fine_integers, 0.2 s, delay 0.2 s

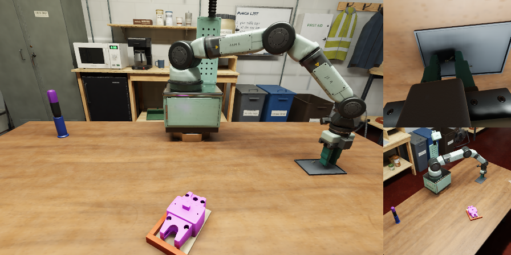R 295 513 788, -1 1 -100, 13 -99 -1, 26. Camera 877 -56 1187, -91 6 -41, 5 100 3
29550,51276,78774,-31278,-1971,122,2641

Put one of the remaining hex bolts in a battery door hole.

29153,51344,78948,-30546,6983,106,2641
